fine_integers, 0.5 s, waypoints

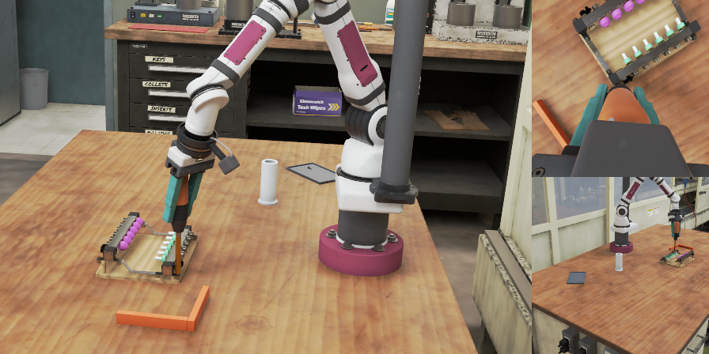R 352 158 139, 23 -20 -95, -64 -77 1, 32. Camera 150 1472 652, 3 -95 -31, -100 -5 5
35179,15807,13884,28193,-10243,4331,3229

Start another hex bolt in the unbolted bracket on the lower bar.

35170,15799,13943,28224,-10265,4328,0
